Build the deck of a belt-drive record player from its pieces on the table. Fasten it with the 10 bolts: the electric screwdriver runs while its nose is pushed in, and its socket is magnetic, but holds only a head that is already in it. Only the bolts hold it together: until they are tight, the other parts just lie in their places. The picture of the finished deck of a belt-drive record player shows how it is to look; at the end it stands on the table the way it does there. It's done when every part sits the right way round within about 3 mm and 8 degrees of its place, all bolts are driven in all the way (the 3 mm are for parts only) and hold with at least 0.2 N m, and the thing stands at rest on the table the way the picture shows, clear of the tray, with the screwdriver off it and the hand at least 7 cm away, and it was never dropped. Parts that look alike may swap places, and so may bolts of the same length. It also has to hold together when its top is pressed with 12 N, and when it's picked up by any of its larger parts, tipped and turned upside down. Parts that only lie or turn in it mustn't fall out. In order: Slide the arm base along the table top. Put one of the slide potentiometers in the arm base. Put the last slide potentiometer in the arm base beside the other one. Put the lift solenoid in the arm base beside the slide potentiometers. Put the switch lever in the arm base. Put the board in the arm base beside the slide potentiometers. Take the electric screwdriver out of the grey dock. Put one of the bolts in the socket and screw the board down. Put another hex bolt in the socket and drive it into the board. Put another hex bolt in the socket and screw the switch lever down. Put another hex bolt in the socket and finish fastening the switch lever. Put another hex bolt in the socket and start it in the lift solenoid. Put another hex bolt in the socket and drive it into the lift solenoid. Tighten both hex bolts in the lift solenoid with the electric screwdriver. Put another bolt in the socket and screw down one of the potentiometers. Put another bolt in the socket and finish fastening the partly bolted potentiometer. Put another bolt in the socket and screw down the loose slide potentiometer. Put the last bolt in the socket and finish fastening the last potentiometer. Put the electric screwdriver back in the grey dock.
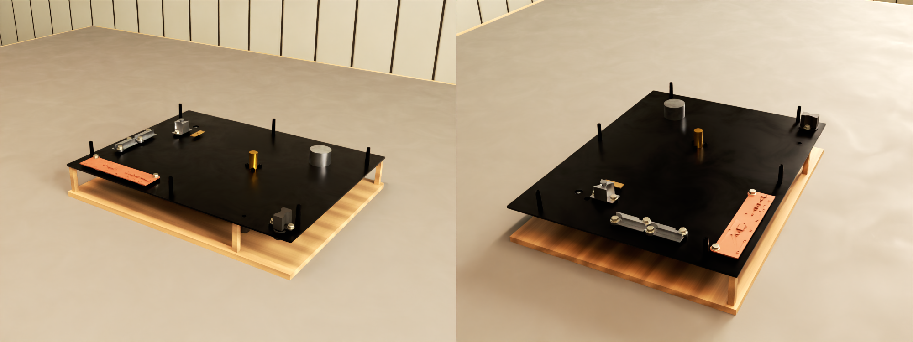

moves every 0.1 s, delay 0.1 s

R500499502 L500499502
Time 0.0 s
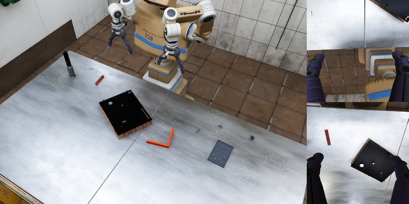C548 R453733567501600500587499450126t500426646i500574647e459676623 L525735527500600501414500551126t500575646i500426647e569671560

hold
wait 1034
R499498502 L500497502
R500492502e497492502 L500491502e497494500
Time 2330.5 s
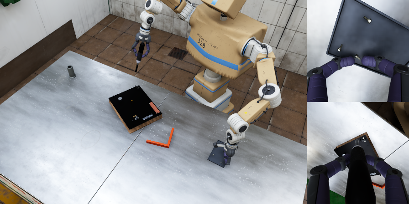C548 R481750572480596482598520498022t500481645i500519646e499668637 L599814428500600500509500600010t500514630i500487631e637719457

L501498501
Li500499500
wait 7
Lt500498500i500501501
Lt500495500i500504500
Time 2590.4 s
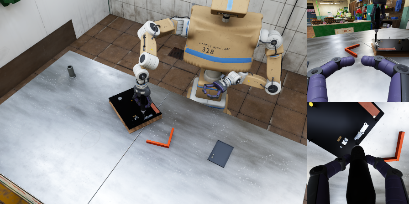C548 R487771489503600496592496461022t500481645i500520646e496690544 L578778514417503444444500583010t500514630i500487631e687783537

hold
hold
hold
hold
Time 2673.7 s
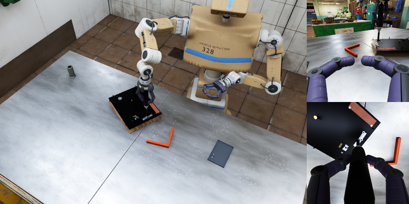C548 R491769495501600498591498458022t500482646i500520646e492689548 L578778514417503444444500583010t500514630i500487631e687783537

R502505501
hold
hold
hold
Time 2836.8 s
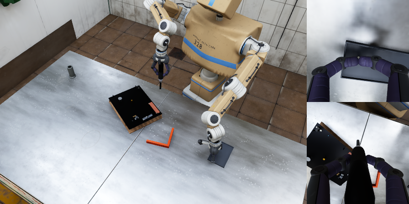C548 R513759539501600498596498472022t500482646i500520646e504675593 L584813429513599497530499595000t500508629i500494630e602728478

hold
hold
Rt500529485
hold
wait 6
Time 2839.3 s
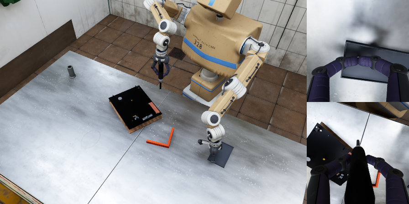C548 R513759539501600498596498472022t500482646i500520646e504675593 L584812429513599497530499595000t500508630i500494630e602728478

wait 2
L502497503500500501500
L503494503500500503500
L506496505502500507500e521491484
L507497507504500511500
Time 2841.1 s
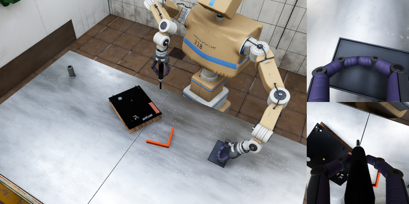C548 R513759539501600498596498472022t500482646i500520646e504675593 L589813432437575520530500595000t500507630i500494630e655734466

hold
hold
hold
hold
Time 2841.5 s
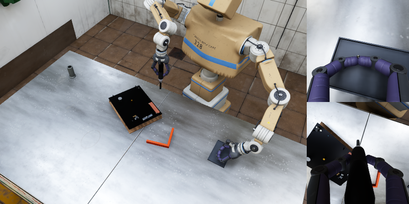C548 R513759539501600498596498472022t500482646i500520646e504675593 L589813432436574520530500595000t500507630i500494630e655734466

hold
hold
hold
hold
L500499502
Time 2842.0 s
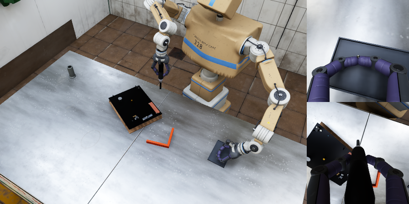C548 R513759539501600498596498472022t500482646i500520646e504675593 L589813432436574520530500595000t500507630i500494630e655734466

L500500502
L499500503
hold
L500499502i500503499
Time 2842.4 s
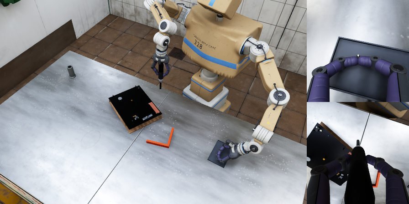C548 R513759539501600498596498472022t500482646i500520646e504675593 L588814433436574520530500595000t500507630i500494630e655735466

hold
hold
Lt500497498i500504498
hold
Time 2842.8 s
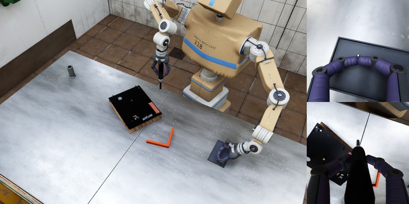C548 R513759539501600498596498472022t500482646i500520646e504675593 L588814432436574520530500595000t500507630i500494631e654735466

hold
hold
hold
hold
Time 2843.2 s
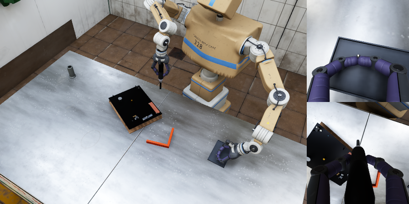C548 R513759539501600498596498472022t500482646i500520646e504675593 L588814432436574520530500595000t500507630i500494631e654735466

hold
hold
hold
hold
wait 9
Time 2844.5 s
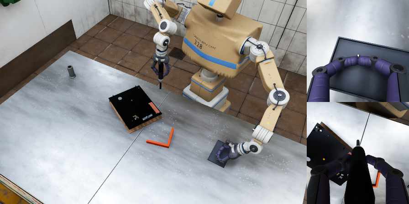C548 R513759539501600498596498472022t500482646i500520646e504675593 L589814432436574520530500595000t500507630i500494631e654735466

Lt500498499
hold
hold
hold
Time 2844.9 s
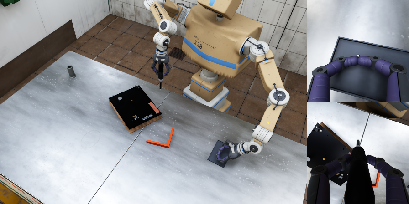C548 R513759539501600498596498472022t500482646i500520646e504675593 L589814432436574520530500595000t500507630i500494631e654735466

hold
hold
hold
hold
hold
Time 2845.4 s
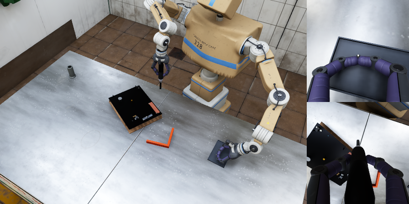C548 R513759539501600498596498472022t500482646i500520646e504675593 L589814432436574520530500595000t500507630i500494631e654735466

hold
hold
hold
hold
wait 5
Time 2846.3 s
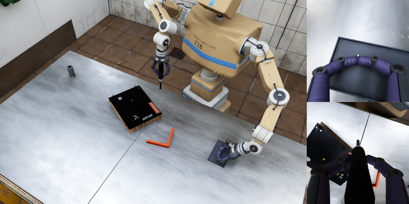C548 R513759539501600498596498472022t500482646i500520646e504675593 L589814432436574520530500595000t500507630i500494631e654735466

hold
hold
hold
hold
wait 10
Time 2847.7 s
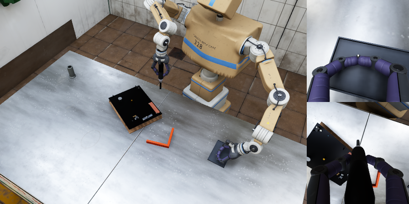C548 R513759539501600498596498472022t500482646i500520646e504675593 L589814432436574520530500595000t500507630i500494631e654735466

hold
hold
hold
hold
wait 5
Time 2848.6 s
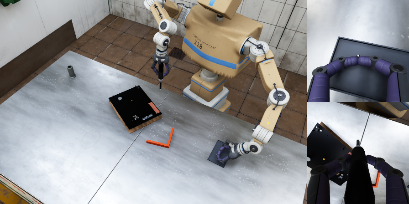C548 R513759539501600498596498472022t500482646i500520646e504675593 L589814432436574520530500595000t500507630i500494631e654735466

hold
hold
hold
hold
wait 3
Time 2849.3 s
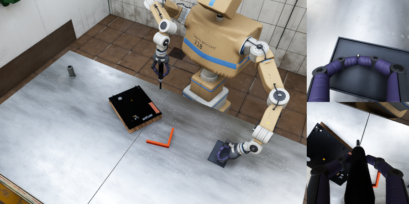C548 R513759539501600498596498472022t500482646i500520646e504675593 L589814432436574520530500595000t500507630i500494631e654735466

hold
hold
Li500505497
hold
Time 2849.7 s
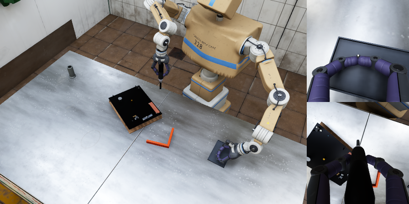C548 R513759539501600498596498472022t500482646i500520646e504675593 L589814432436574520530500595000t500507630i500494631e654735466

hold
hold
hold
hold
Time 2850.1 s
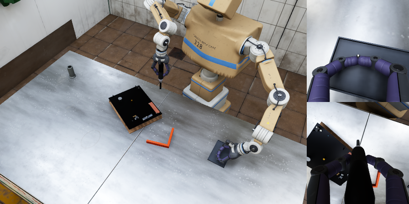C548 R513759539501600498596498472022t500482646i500520646e504675593 L589814432436574520530500595000t500507630i500494631e654735466

hold
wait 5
Lt500499500i500502499
Lt500501500i500499500
Lt500503500i500497500
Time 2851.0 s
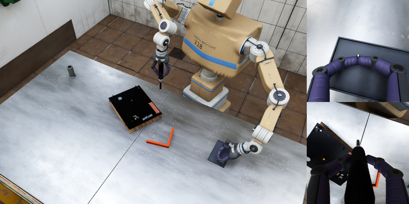C548 R513759539501600498596498472022t500482646i500520646e504675593 L589814432436574520530500595000t500508630i500494631e654735466

Lt500505500i500495500
Lt500505500i500493500
Li500495500
hold
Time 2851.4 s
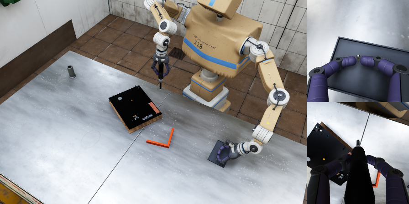C548 R513759539501600498596498472022t500482646i500520646e504675593 L589814432436574520530500595008t500513630i500488631e654735466

hold
hold
hold
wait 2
L500495502
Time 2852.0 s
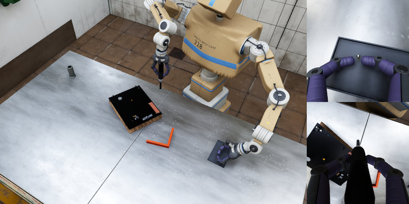C548 R513759539501600498596498472022t500482646i500520646e504675593 L589814432436574520530500595010t500513630i500487631e654735466

L500490502500500498500
L500488503498500494500
L499490503496501488500
L499492502495500482500t500501500e484482494
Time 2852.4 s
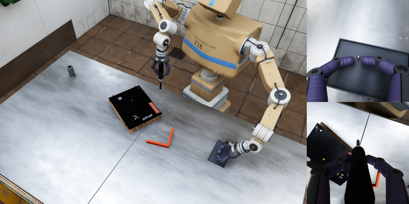C548 R513759539501600498596498472022t500482646i500520646e504675593 L589811433441578519530500595010t500514630i500487631e655731465

L498492502494500478500
L498491503493500476500i500499500
L499491503493500476500
L499491502493500476500
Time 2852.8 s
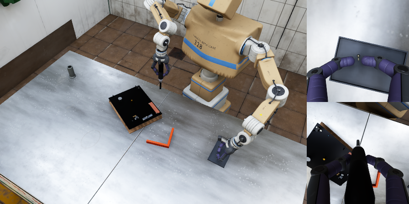C548 R513759539501600498596498472022t500482646i500520646e504675593 L589809433468594510530500595011t500514630i500487631e644724463

L498492502494500477500
L498493503495500481500e453488506
L499494503496500487500
L500495502497500493500
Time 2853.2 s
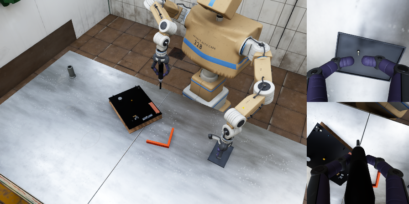C548 R513759539501600498596498472022t500482646i500520646e504675593 L588806432496600502530499595011t500514630i500486631e628719465

L500497503
hold
L500499503500500499500
hold
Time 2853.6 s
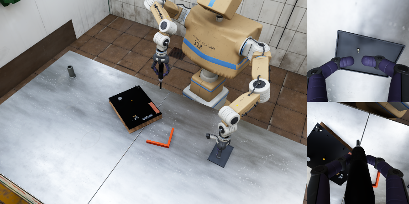C548 R513759539501600498596498472022t500482646i500520646e504675593 L588806432500600500530500595011t500514630i500486631e626718465

hold
hold
hold
hold
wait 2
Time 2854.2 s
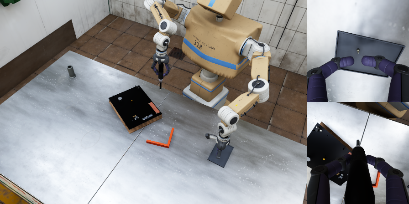C548 R513759539501600498596498472022t500482646i500520646e504675593 L588806433500600501530499595011t500514630i500486631e626719466

L501498502
hold
hold
hold
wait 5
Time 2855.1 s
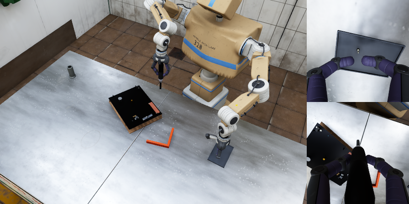C548 R513759539501600498596498472022t500482646i500520646e504675593 L588806432500600501530499595011t500514630i500486631e626719466

hold
hold
hold
hold
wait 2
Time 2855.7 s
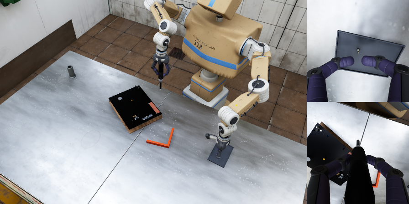C548 R513759539501600498596498472022t500482646i500520646e504675593 L588806432500600501530499595011t500514630i500486631e626719466

hold
hold
hold
hold
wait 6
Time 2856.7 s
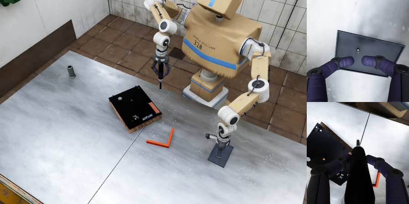C548 R513759539501600498596498472022t500482646i500520646e504675593 L588806432500600501530499595011t500514630i500486631e626719466

hold
hold
hold
hold
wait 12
